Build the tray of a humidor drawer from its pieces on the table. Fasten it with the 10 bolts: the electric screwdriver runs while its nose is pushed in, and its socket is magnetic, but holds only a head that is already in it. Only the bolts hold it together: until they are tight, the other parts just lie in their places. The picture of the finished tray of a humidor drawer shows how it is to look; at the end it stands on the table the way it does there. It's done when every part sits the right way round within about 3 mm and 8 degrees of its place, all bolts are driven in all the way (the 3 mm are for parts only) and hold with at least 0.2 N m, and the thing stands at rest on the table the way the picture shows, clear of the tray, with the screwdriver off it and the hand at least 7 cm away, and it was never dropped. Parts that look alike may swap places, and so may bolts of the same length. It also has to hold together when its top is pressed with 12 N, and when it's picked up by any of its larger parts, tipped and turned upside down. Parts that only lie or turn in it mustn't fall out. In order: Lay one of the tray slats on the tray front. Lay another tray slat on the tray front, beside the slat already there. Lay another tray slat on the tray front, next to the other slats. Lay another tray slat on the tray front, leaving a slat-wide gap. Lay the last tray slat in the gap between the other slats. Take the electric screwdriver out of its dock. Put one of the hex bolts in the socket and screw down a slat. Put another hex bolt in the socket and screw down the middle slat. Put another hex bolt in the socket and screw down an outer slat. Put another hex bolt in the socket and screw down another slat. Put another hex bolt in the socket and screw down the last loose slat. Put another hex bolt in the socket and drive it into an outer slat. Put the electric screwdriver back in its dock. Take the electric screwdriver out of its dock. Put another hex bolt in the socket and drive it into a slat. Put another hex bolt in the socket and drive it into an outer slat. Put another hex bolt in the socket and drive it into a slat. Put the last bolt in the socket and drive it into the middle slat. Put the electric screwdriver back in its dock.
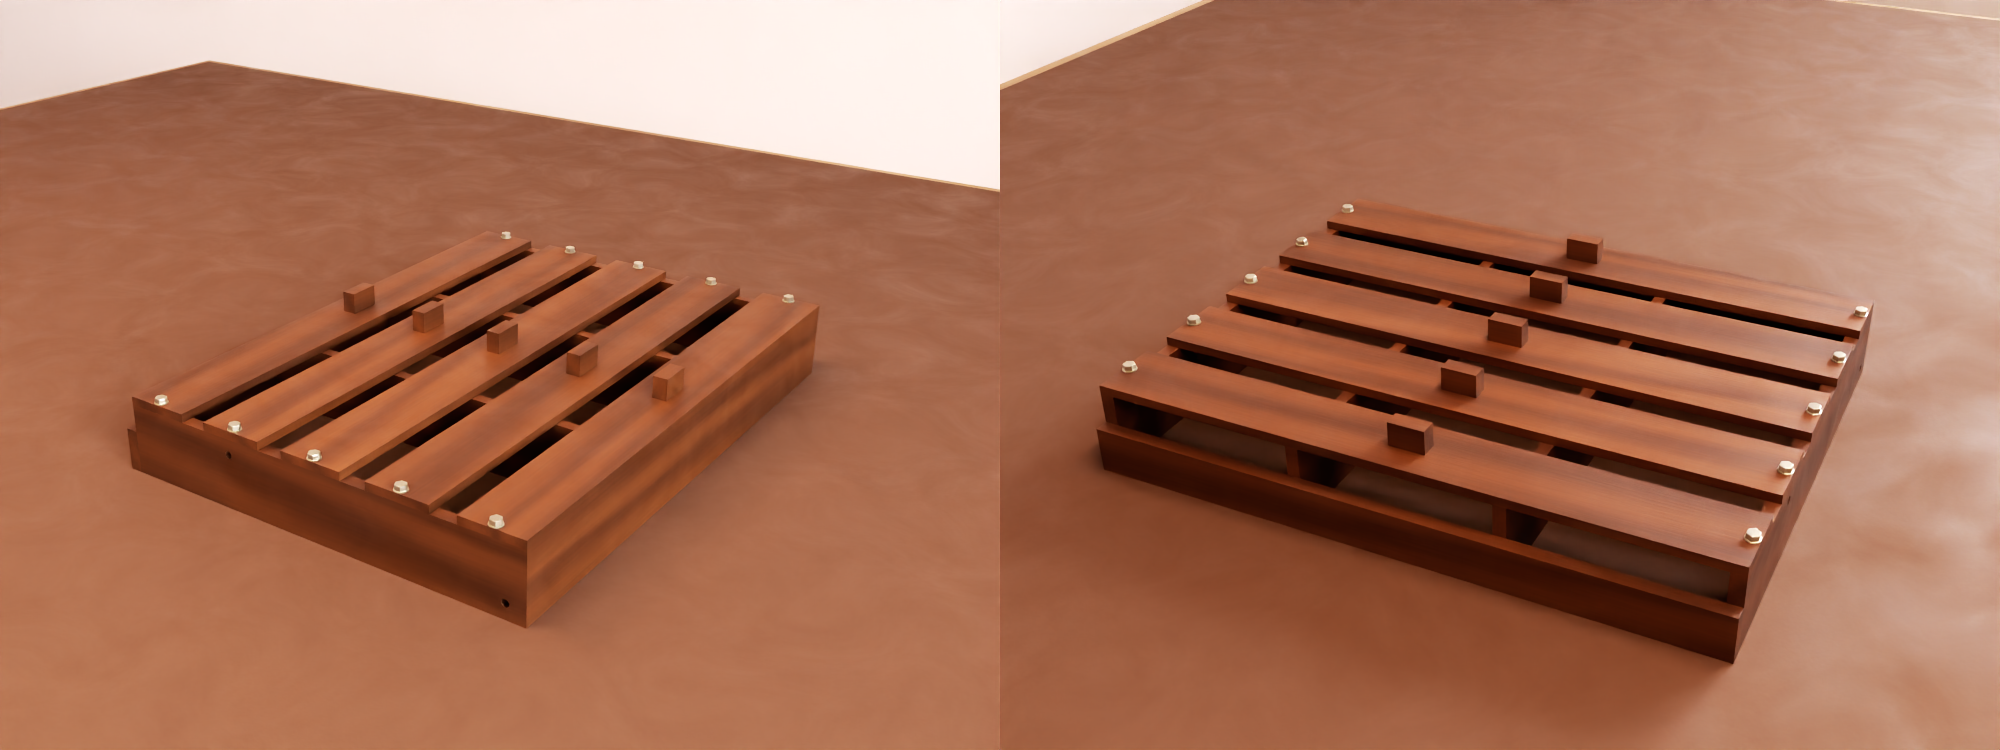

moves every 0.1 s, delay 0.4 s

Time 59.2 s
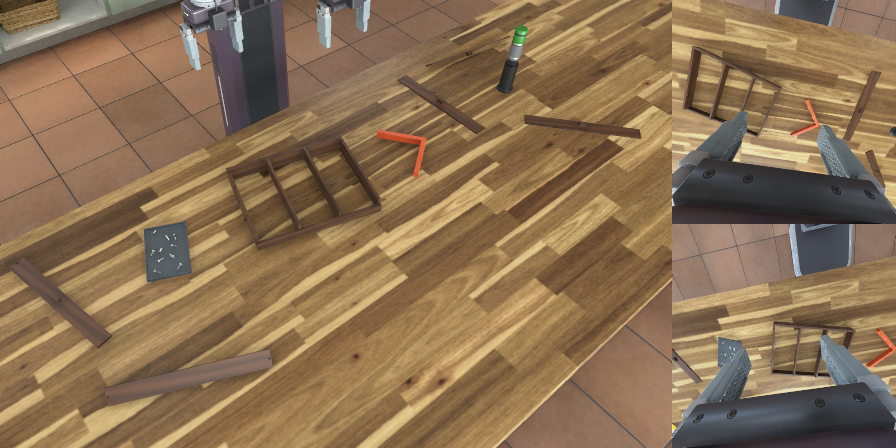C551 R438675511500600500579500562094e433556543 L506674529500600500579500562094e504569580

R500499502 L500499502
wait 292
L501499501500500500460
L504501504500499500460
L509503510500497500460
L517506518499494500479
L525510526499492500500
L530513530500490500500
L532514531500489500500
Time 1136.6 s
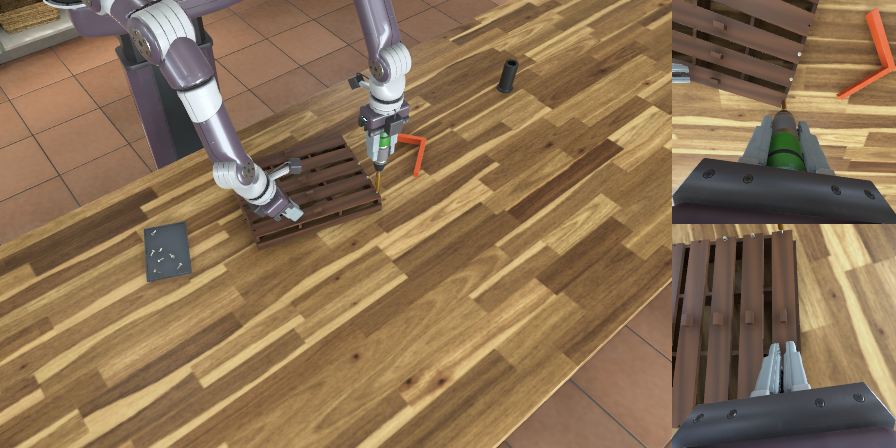C551 R479740456546585527551500414008e427631465 L526712476500600500587500550033e499599509

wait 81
R499501502 L498498500
R499502502
R498503501
R498503501
R498502501
R498502501
hold
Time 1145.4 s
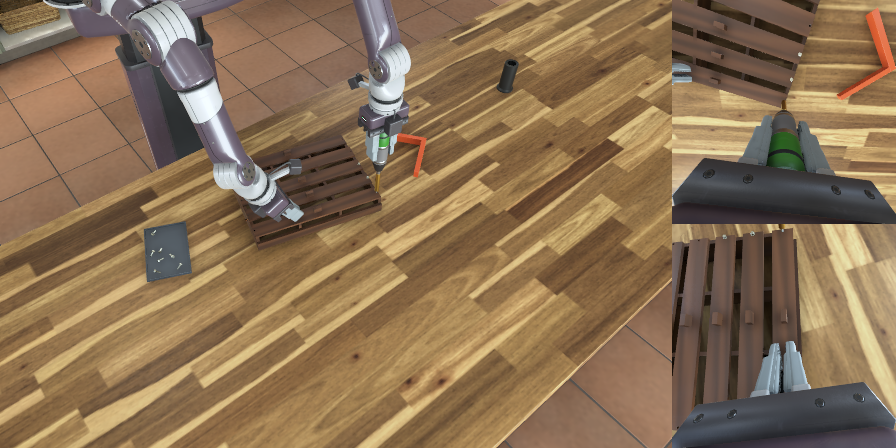C551 R479740456546585527551500414008e427632465 L526712476500600500586500550033e499599509

hold
hold
L498499501
hold
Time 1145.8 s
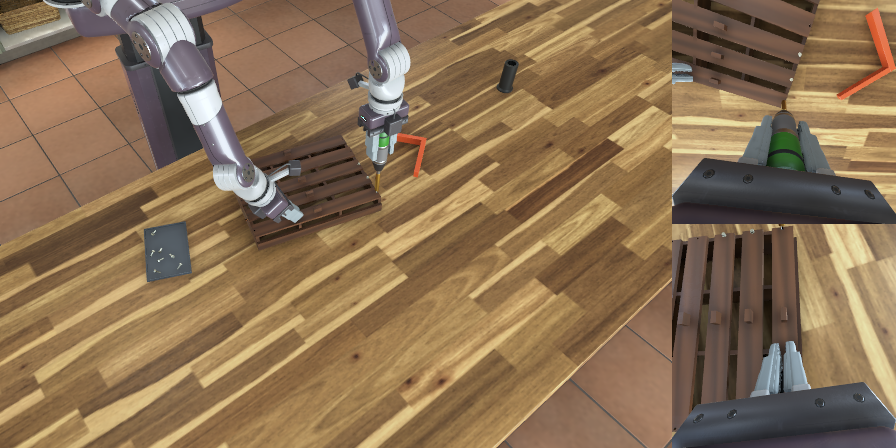C551 R479741456546584527551499414008e426633465 L526712476500600500586500550033e499599509

L499499500
L499499500
hold
hold
hold
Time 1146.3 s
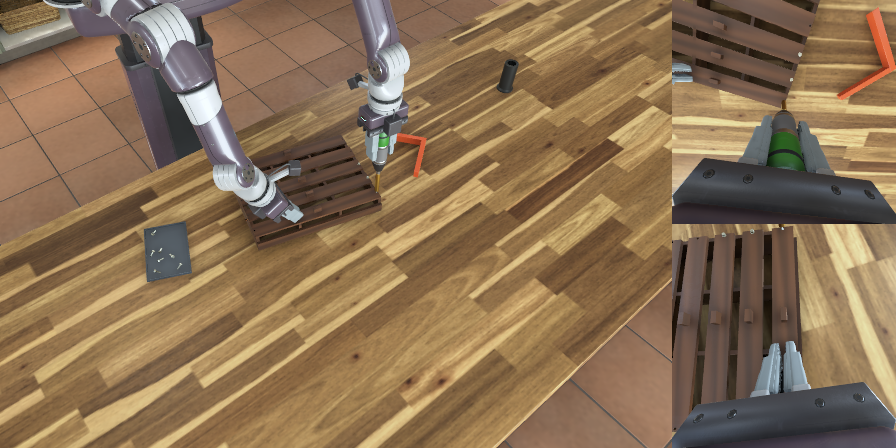C551 R479741456546584527551500414008e426633465 L526713476500600500586500550033e499599509

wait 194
R499500502
R499498502 L499499500
R500495502
R500493501
hold
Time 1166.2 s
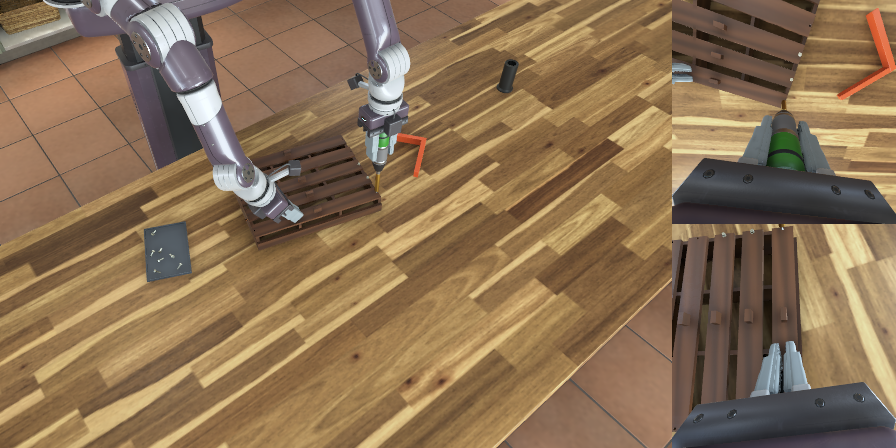C551 R479741456546584527551499414008e426633465 L526713476500600500586500550033e499600509

L499498501
R499499501 L500498501
L500498502
hold
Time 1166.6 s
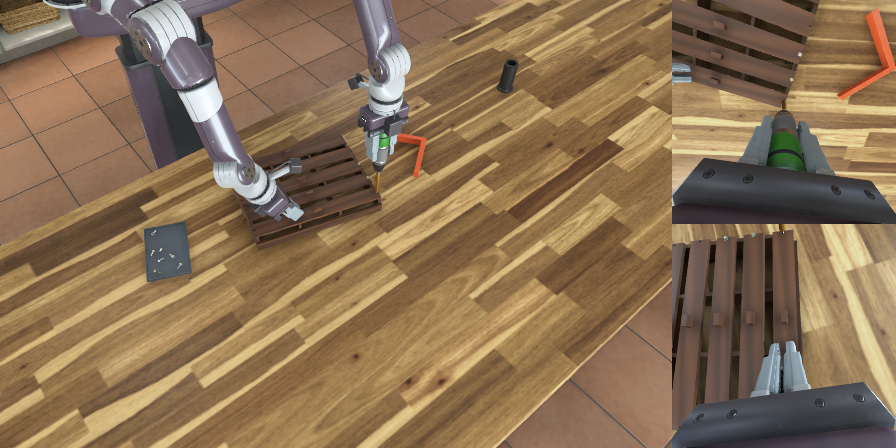C551 R480740456546585527551500414008e427631465 L526713476500600500587500550033e499600509

hold
hold
L499499500
hold
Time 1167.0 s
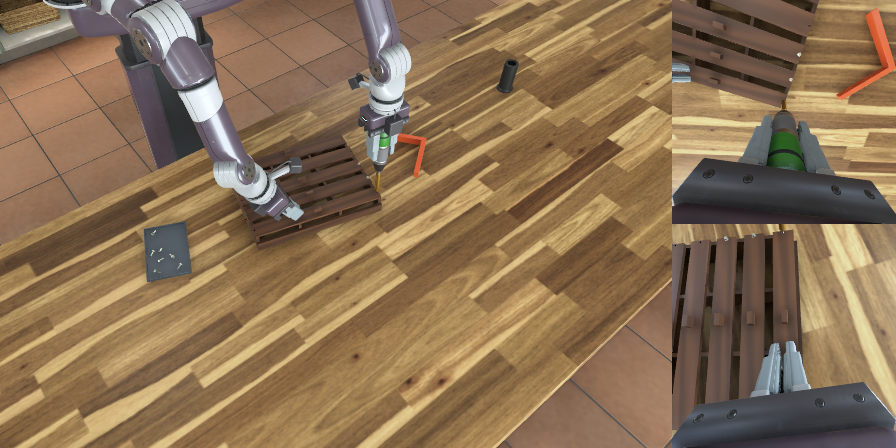C551 R480740456546585527551500414008e427631465 L526713477500600500587500550033e499600509

hold
hold
hold
hold
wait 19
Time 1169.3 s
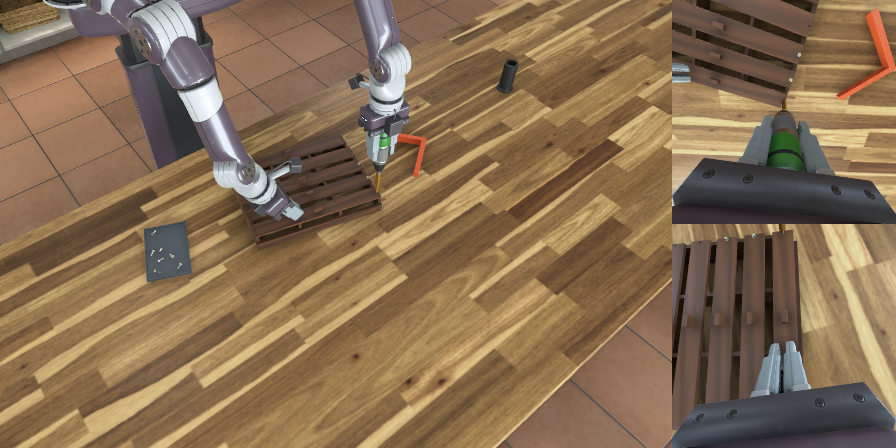C551 R480740457546585527551500414008e427631465 L526713477500600500586500550033e499600509

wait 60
R499500501
R499501500
R498502500
R498503500
R498503501
R498501501
hold
hold
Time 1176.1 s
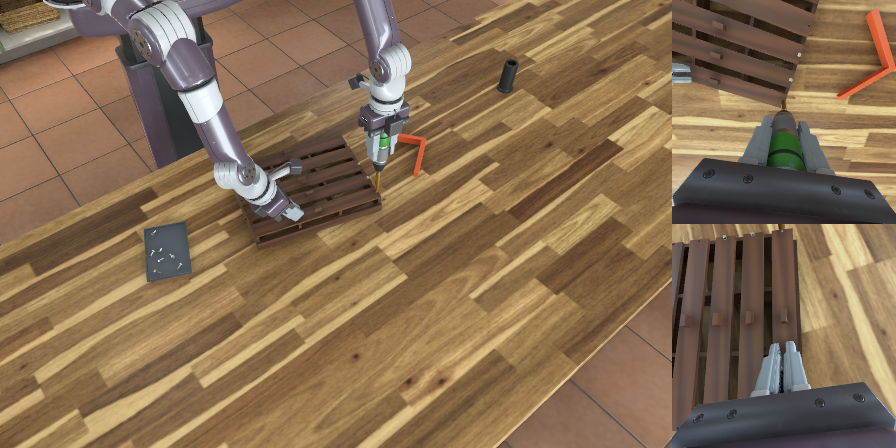C551 R480740456546585527551500414008e427632465 L526713477500600500586500550033e499600509

hold
hold
hold
hold
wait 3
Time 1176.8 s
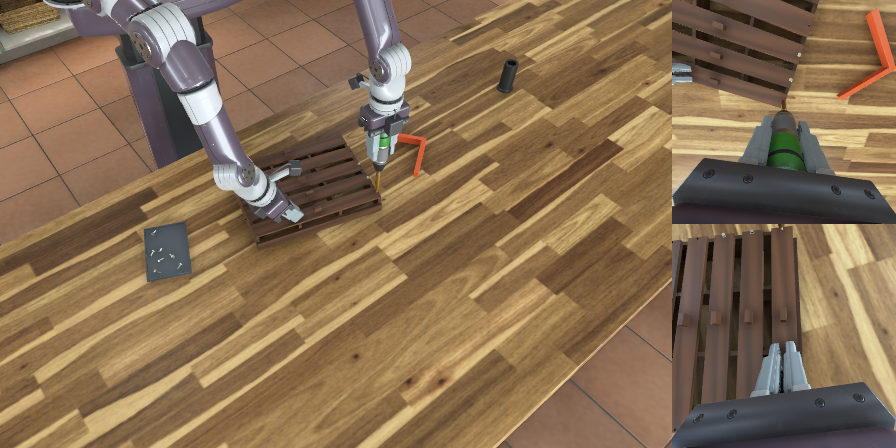C551 R479741456546584527551499414008e426633466 L526713477500600500586500550033e499600509

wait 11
L498500500
L498502500
hold
L499503501500500500500
hold
L499503501
hold
hold
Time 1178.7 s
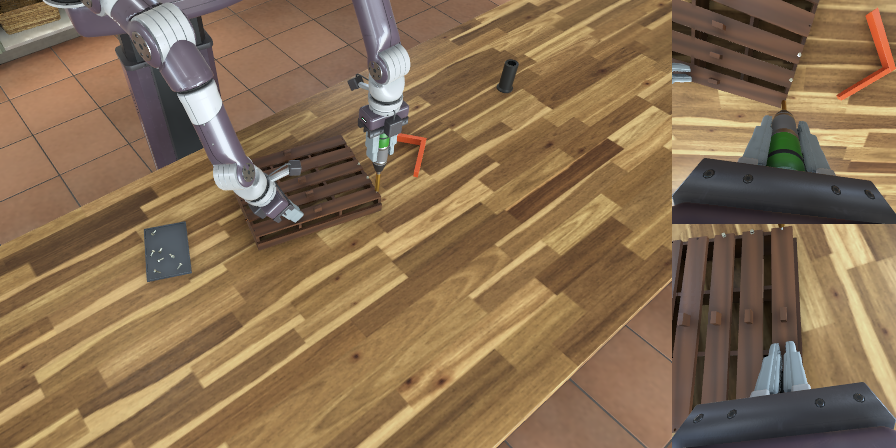C551 R479741456546584527551499414008e426633466 L526713476500600500586500550033e499600509

hold
hold
hold
hold
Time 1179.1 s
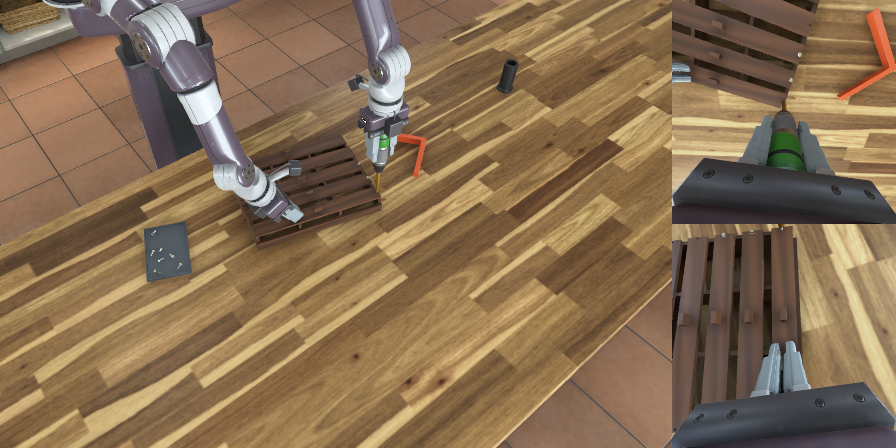C551 R479741456546584527551499414008e426633466 L526713476500600500586500550033e499601509

hold
hold
hold
L500502501
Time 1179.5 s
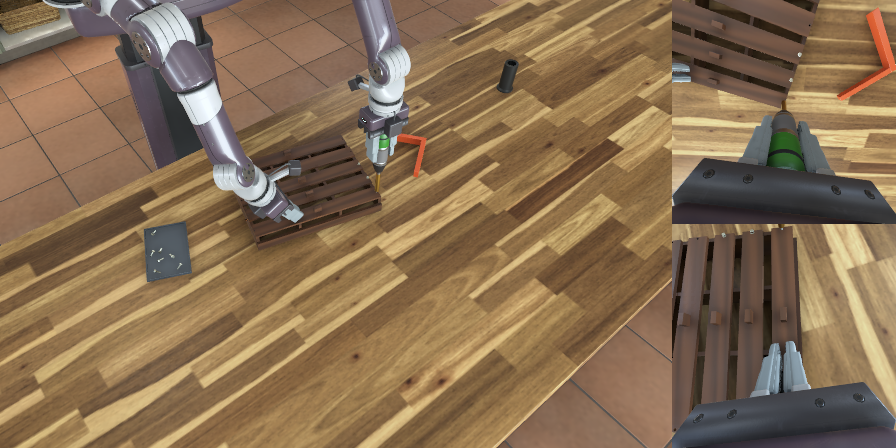C551 R479741456546584527551499414008e426633466 L526713476500600500586500550033e499601509

hold
L499502501
hold
L499502501
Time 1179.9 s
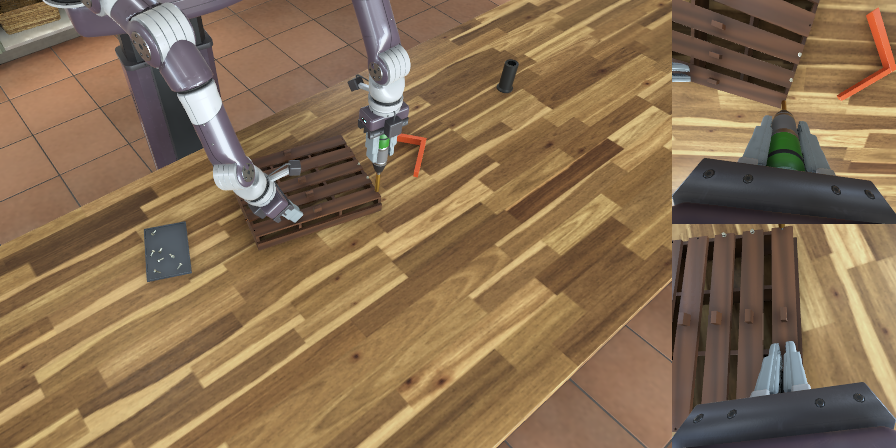C551 R479741456546584527551500414008e426633465 L526714476500600500586500550033e499601509

hold
L499502501
hold
L499502501
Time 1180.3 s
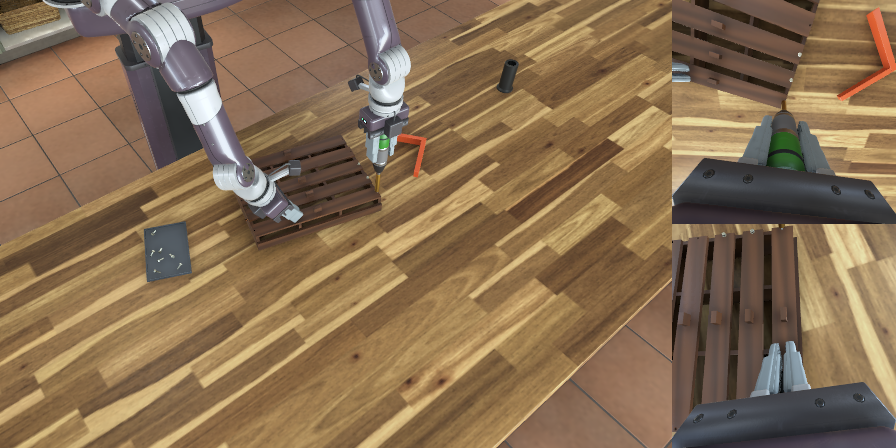C551 R479741456546584527551499414008e426633466 L526714476500600500586500550033e499601509

hold
hold
L499502501
hold
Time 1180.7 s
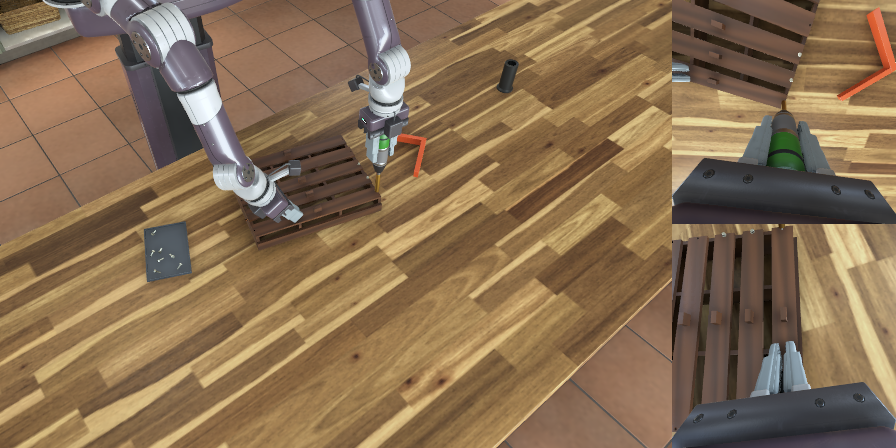C551 R479741456546585527551500414008e426633466 L526714477500600500586500550033e499601509

hold
L499501501
hold
L500501501
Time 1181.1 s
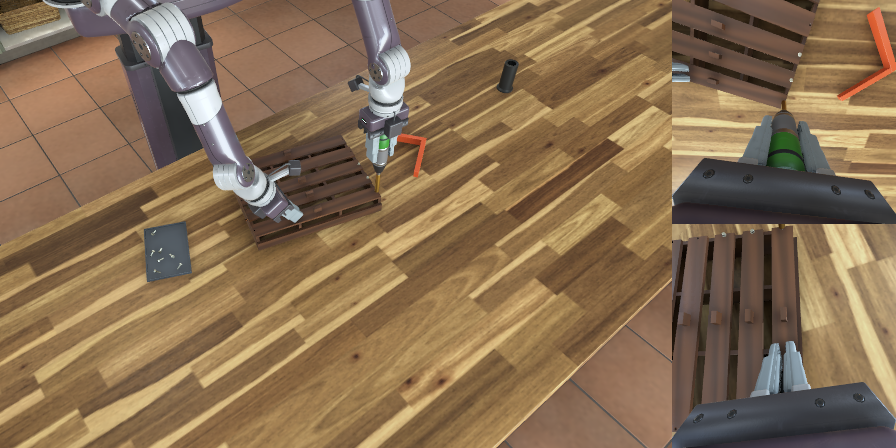C551 R479741456546585527551500414008e426633466 L526714477500600500586500550033e499601509

hold
hold
hold
L499502501
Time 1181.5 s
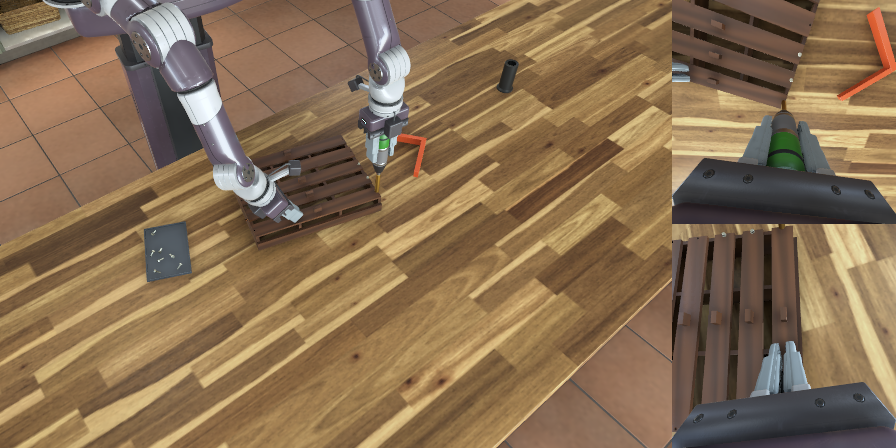C551 R479741456546585527551500414008e426633466 L526714477500600500586500550033e499601509

hold
L499502501
L499502501
hold
hold
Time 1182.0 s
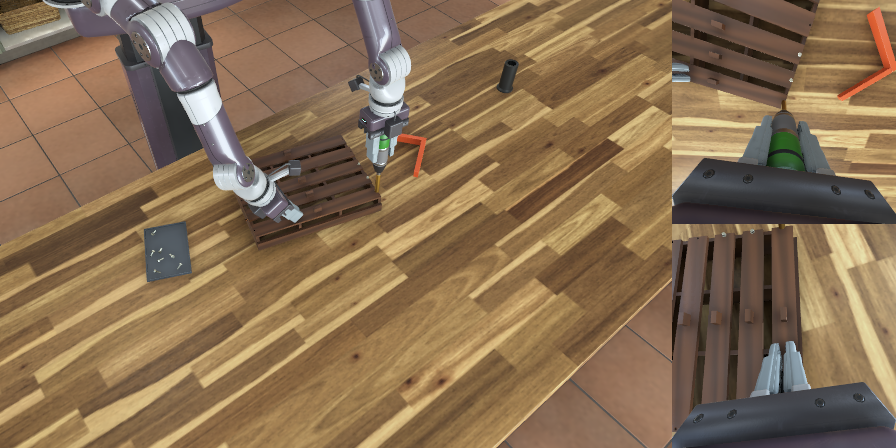C551 R479741456546585527551500414008e426633466 L526714477500600500586500550033e499601509

hold
L499502501
hold
L500502501
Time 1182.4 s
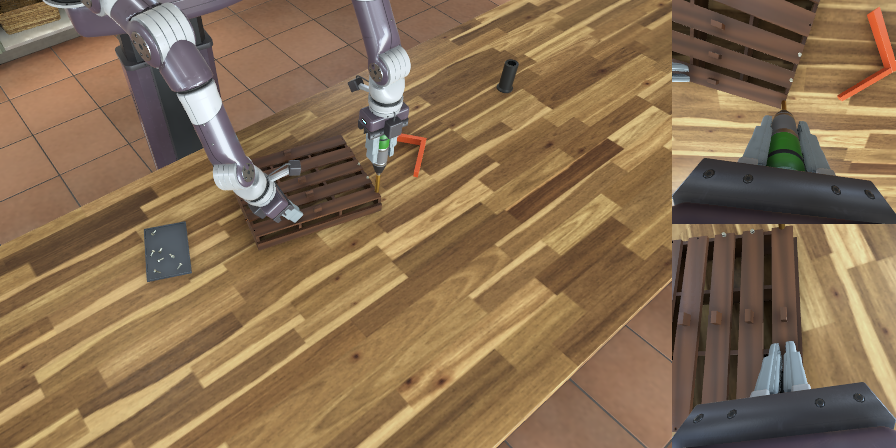C551 R479741456546585527551499414008e426633466 L526714477500600500586500550033e499601509

hold
hold
L499502501
hold
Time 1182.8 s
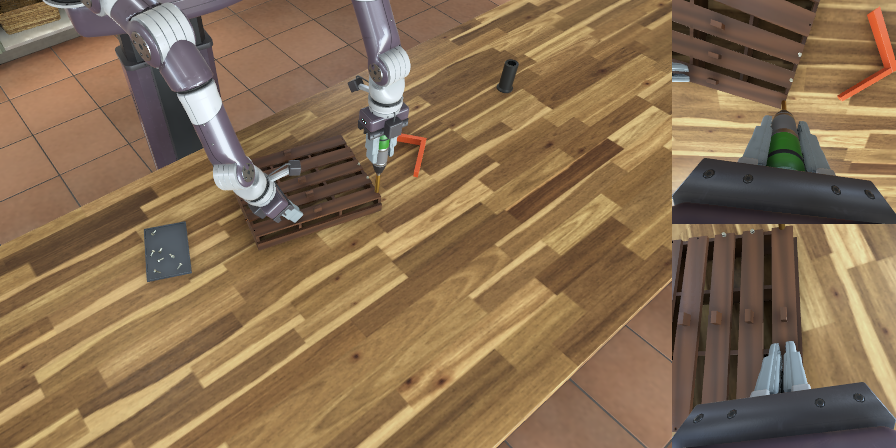C551 R479741456546585527551500414008e426633466 L526714477500600500586500550033e499601509

L499502500
hold
L499502501
hold
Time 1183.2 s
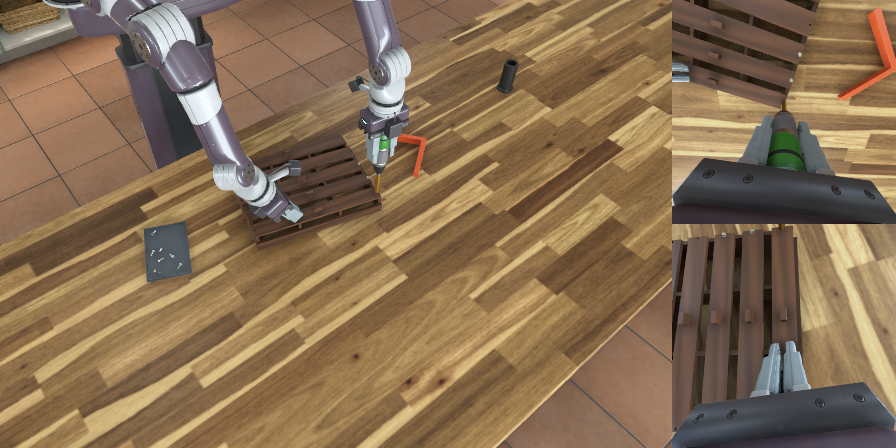C551 R479741456546585527551499414008e426633466 L526714477500600500586500550033e499602509

hold
hold
L499502501
hold
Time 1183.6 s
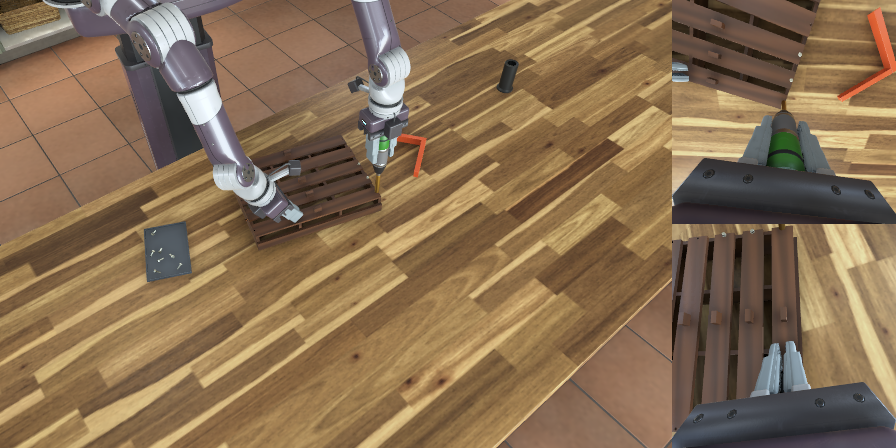C551 R479741456546585527551499414008e426633466 L526714476500600501586500551034e499602509

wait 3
L499502502
L499501502
L499498502
L499497502
L499498502
hold
hold
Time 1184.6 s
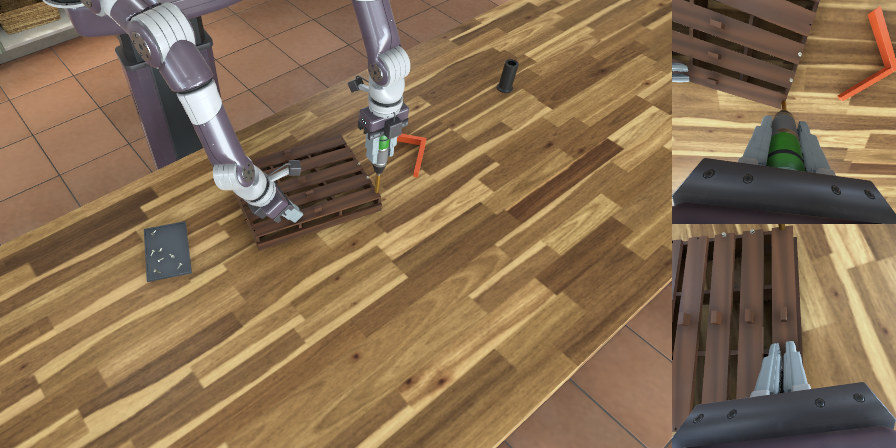C551 R479741456546584527551500414008e426633466 L526714477500600500586500550034e499601509

hold
hold
hold
hold
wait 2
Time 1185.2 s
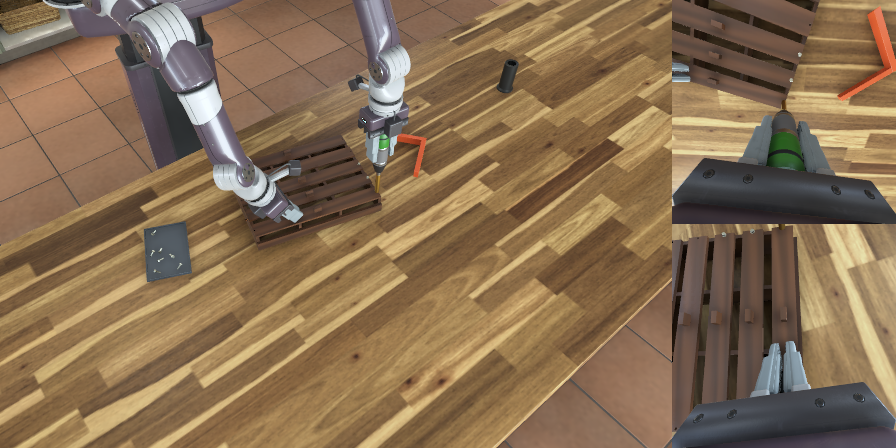C551 R479741456546585527551500414008e426633465 L526714477500600499586500550034e499601509

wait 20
L499499501
R499501501
L499499500
R499502501 L499498500
L499497500
L499495500
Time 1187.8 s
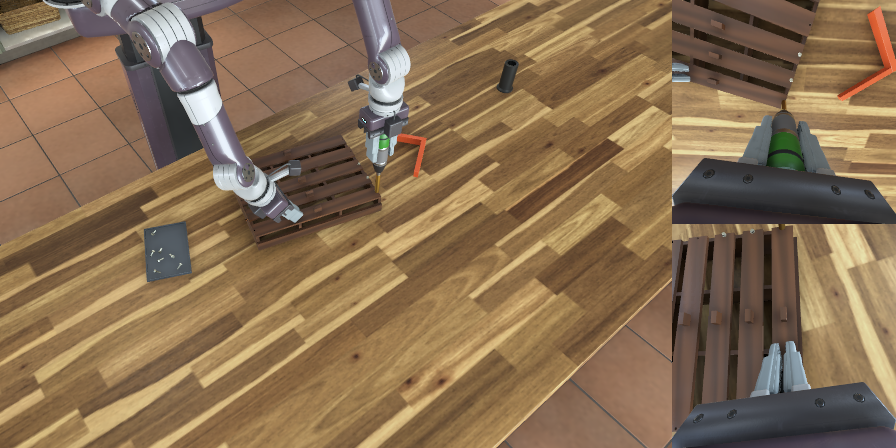C551 R479741456546585527551500414008e426633465 L526714477500600499586500550034e499601509

L499494500
L499494500
L499496500
hold
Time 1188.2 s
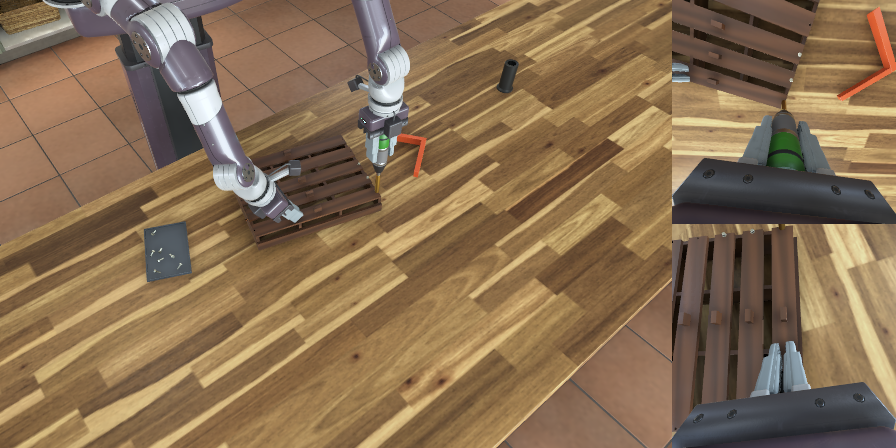C551 R479741456546584527551500414008e426633465 L526714477500600500586500550034e499601509

hold
hold
hold
hold
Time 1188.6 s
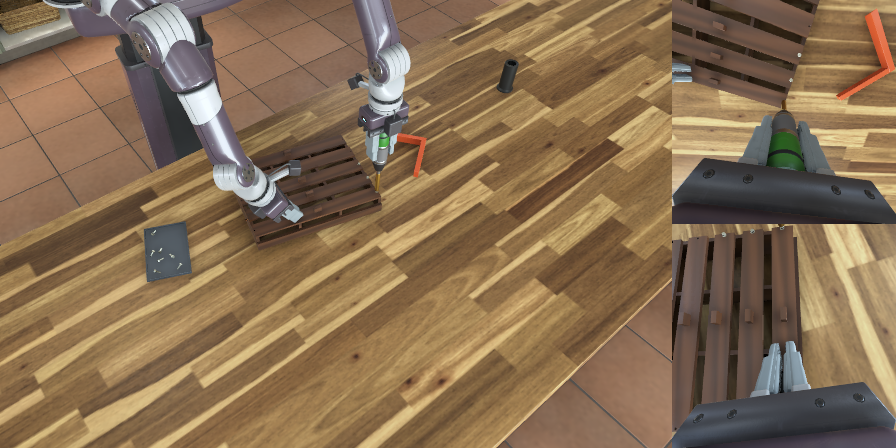C551 R479741456546584527551500414008e426633465 L526712477500600500586500550034e499600509

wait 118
L499497500
hold
R499503501 L499496500
L500494500
L500491500
L500490500
L499486500
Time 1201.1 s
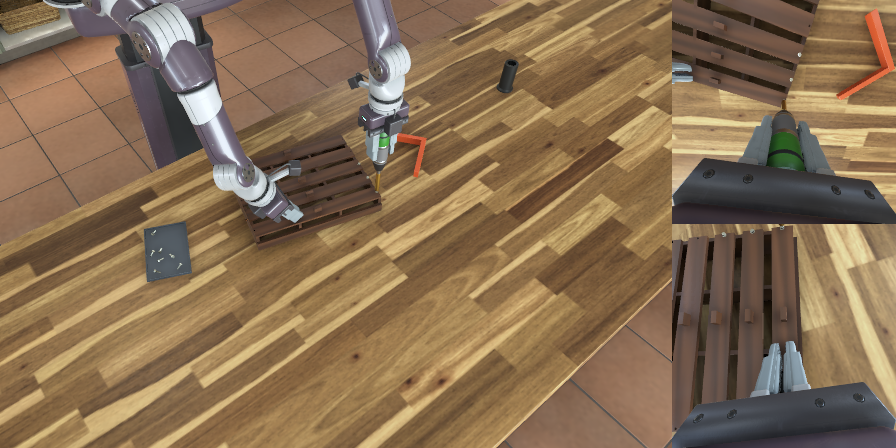C551 R479741456546584527551500414008e426633465 L526712476500600500586500550034e499600509

L498480499
R499502501 L493477499499500501500
R499500502 L487478500498500503500
R498495502 L478483499497500505500
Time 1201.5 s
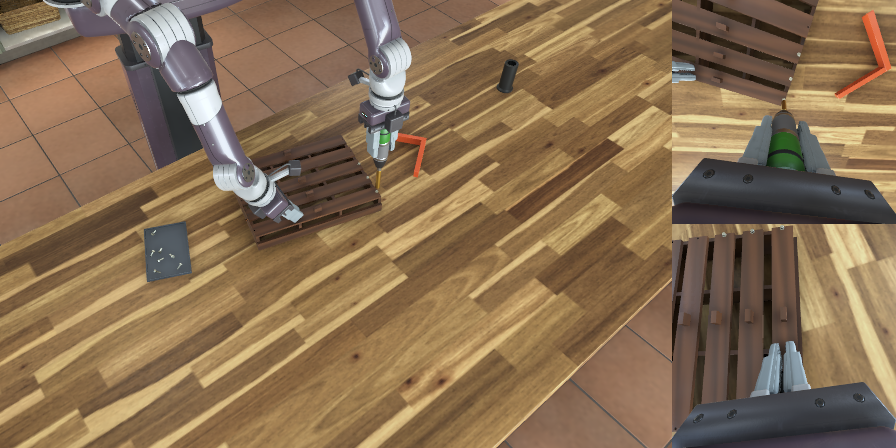C551 R479741456546584527551500414008e426633465 L526709476500600500586500550034e499597510

R498488502 L470489498495500507500
R493484498496495500500 L464494498494501508500
R485485494492488499500 L460497499493501508500
R474491490487479499500 L459499499493501509500
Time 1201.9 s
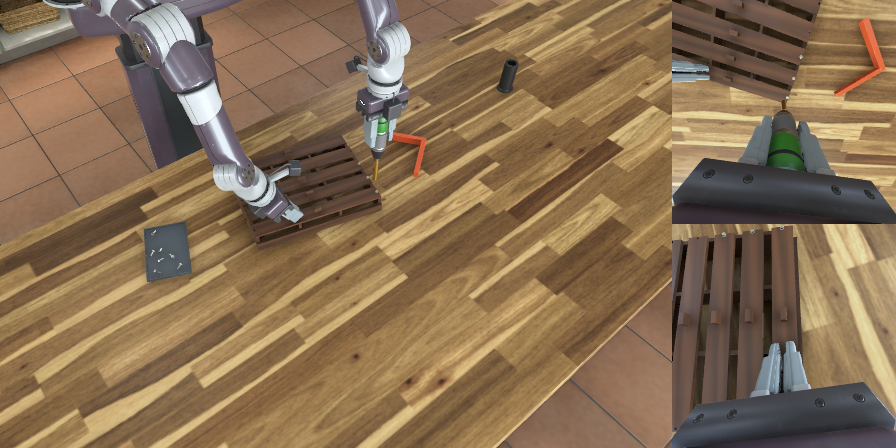C551 R479741456546585527551500414008e426633465 L523701476498600498586502550034e497590511

R464497485482471499500 L460499499494501509500
R458500481480465500500 L459499498493501509500
R455501480481463501500 L458499497493501509500
R453501480482462501500 L458499497493501509500
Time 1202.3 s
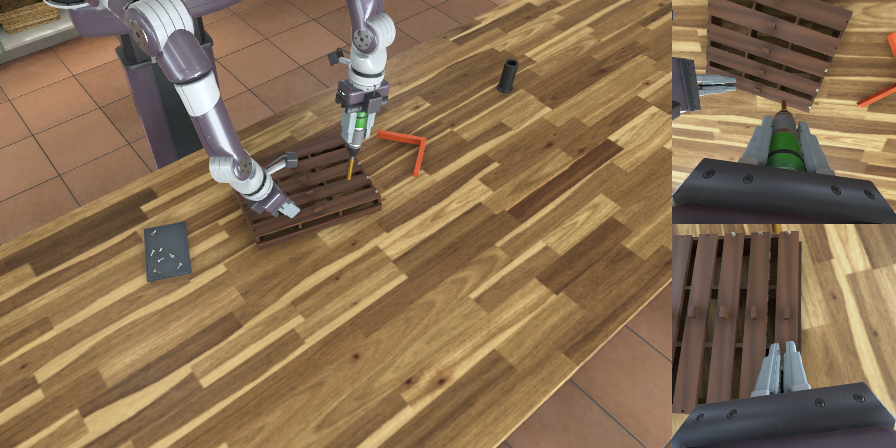C551 R476736455544586526558494419008e427626464 L509699475488599490586515549033e493584512

R452502480482461502500 L460499496493500509500
R452502481483460503500 L460500496493500509500
R453500481484460504500 L460500496493501509500
R454499482486460504500 L460501497493501509500
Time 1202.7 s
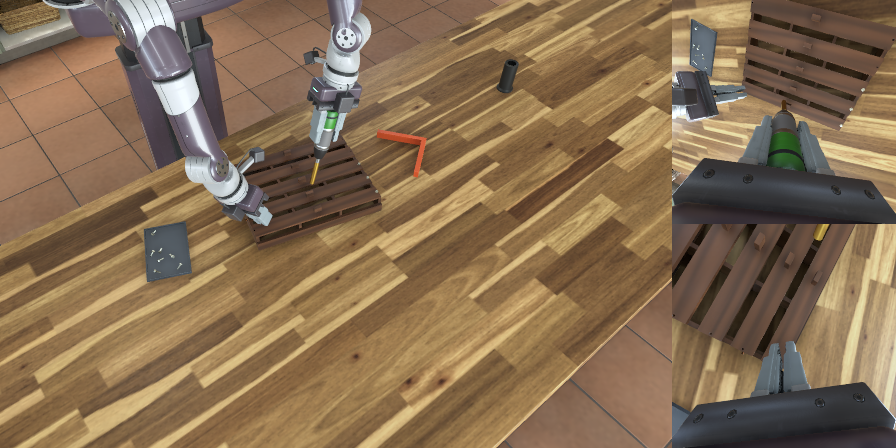C551 R460736447534592520588476459008e421620458 L492699473476595480584531545033e488583513

R455499482487459505500 L460502498493501509500
R454500482489459506500 L460503498492501509500e488512497
R454501481490459507500 L460503497492501509500
R456502482491461507500 L460505497493501509500
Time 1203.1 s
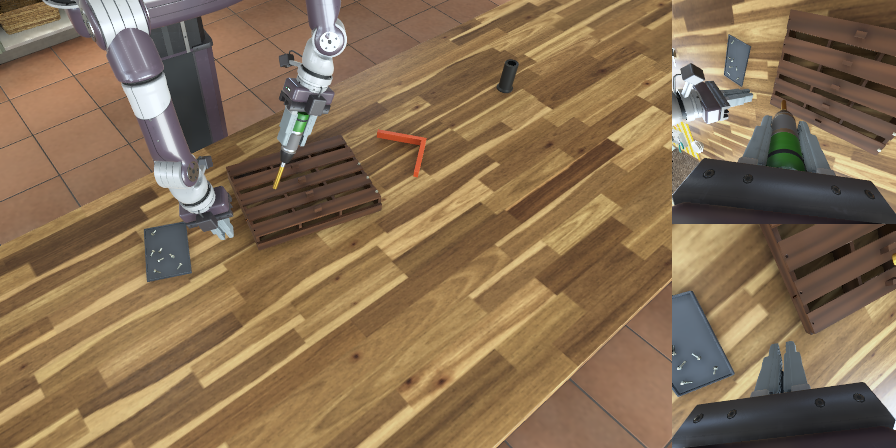C551 R440736438522597513595475521008e413616452 L475700471464589471579545541033e482585513

R459504485493464507500 L462504496493501508500
R470509489495474506500 L469502497494500507500
R482517494497485504500 L478501498496500505500
R492517497498493503500 L488500500498500503500
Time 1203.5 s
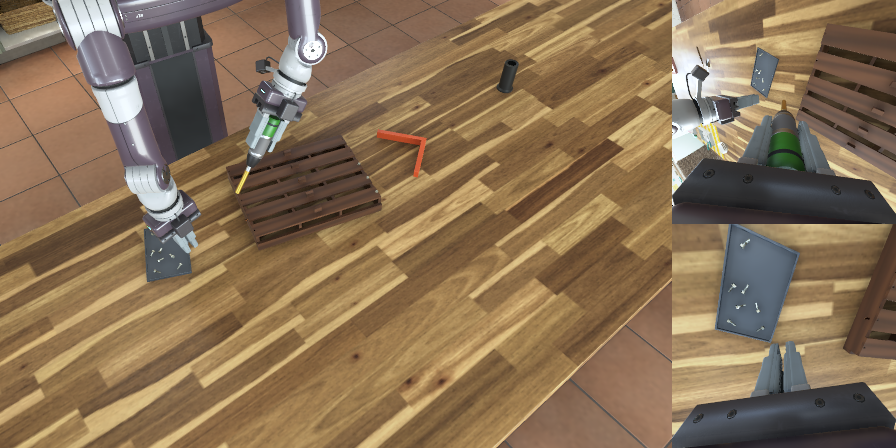C551 R424736430511599507571487569008e405614448 L461701469455581464574557535033e476590512

R498513500
R501507501
R500502501499500500500
L500499501499500500500
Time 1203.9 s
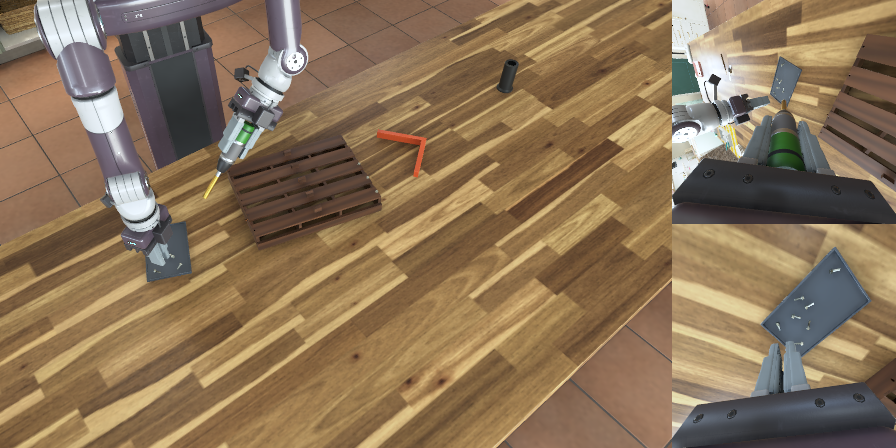C551 R409741424501600501532498595008e399618446 L445703467446572457567568529033e470595511

R500499501
hold
hold
hold
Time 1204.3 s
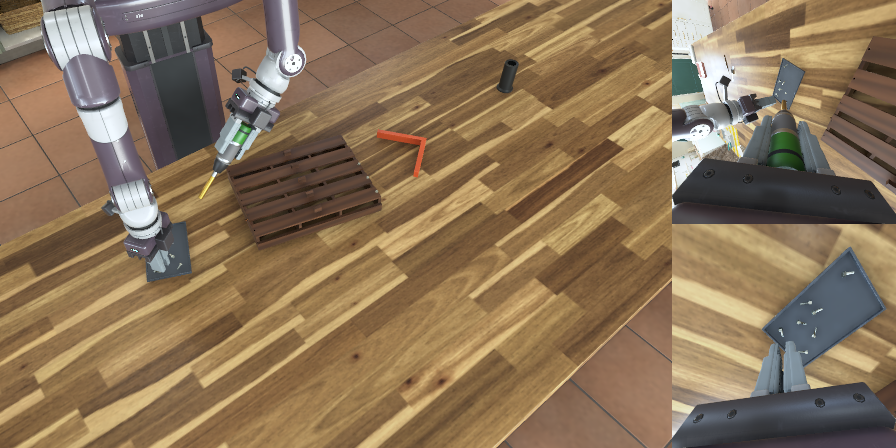C551 R408745424500600500530500595008e399622446 L444703467445571457567569529033e470596511

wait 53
R500499501500500500503
R499502501500498500503
R499506501500497500495
R499510501500496500500
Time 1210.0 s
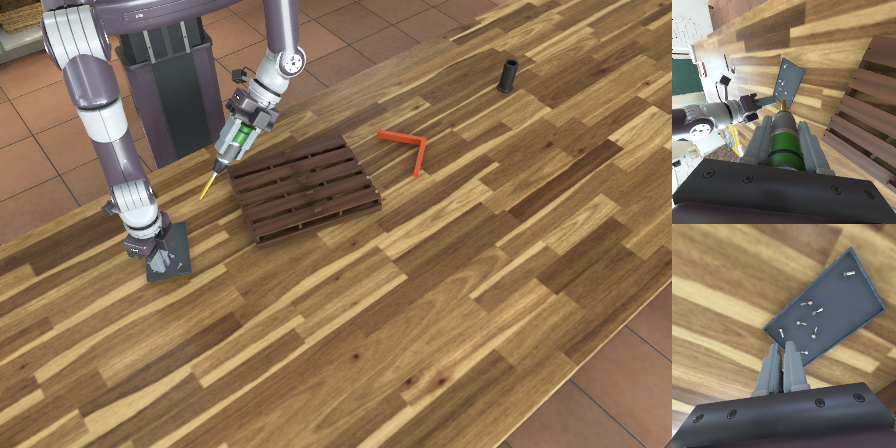C551 R408745424500600500530500595008e399622446 L444703466445571456567569528033e470596511

R499513501500495500500
R499511502499496499500
R499507502499497499500
R497503502500494500500
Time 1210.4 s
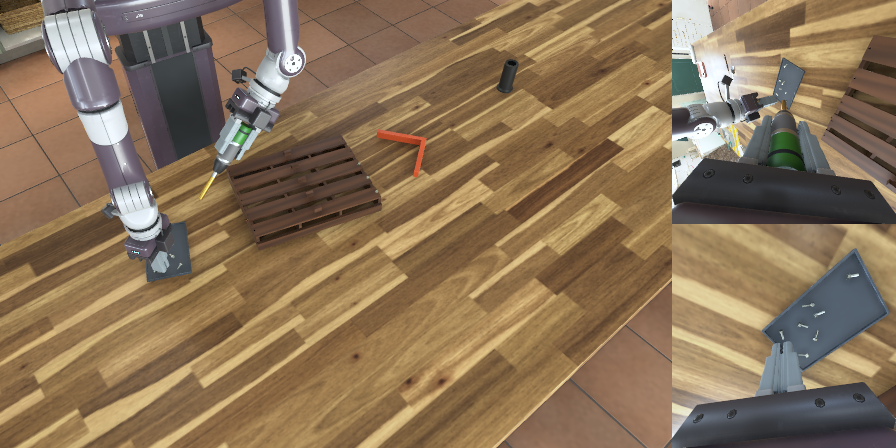C551 R408747424500600500527500596002e399624446 L444703467445571456567569528033e470596511

R495501503500488500500
R494500505500480500500
R493500505500475500500
R494501504500480500500
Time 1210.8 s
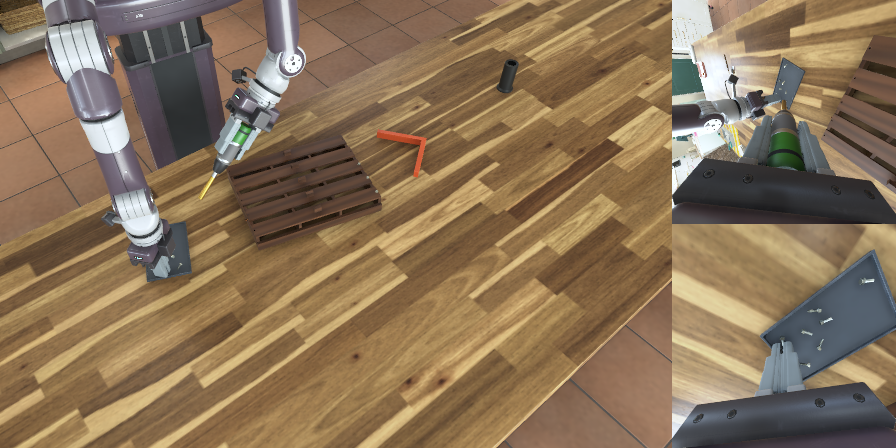C551 R407752424500600500521500598002e398629446 L444703466445571456567569528033e470596511

R497503502500490500500
R498503502500497500500
R498504502
R498504501500500500500
